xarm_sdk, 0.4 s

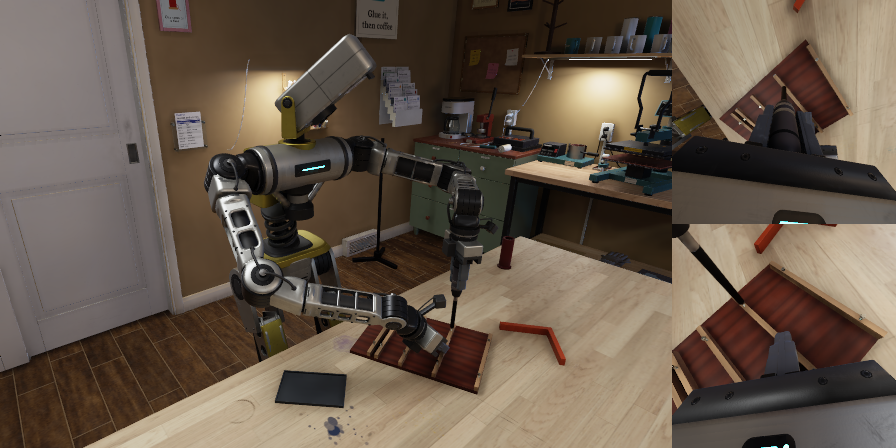R 508 86 35, 17 71 -68, 97 -23 1, 0. L 471 178 169, 0 0 -100, 87 -50 0, 30. Base. Camera 981 -655 679, -71 60 -36, 64 77 0
right.set_servo_cartesian([507.9, 86.0, 34.8, 179.2, -46.9, 77.2])
right.set_gripper_position(0)
left.set_servo_cartesian([471.1, 178.0, 169.1, -179.9, 0.1, 60.1])
left.set_gripper_position(228)
base.move(0.0, 0.0, 0.0)

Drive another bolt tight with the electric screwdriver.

right.set_servo_cartesian([505.8, 82.8, 21.0, 179.9, -45.2, 76.8])
right.set_gripper_position(3)
left.set_servo_cartesian([471.5, 178.0, 159.9, -179.9, 0.2, 60.1])
left.set_gripper_position(3)
base.move(0.1, 0.0, 0.0)
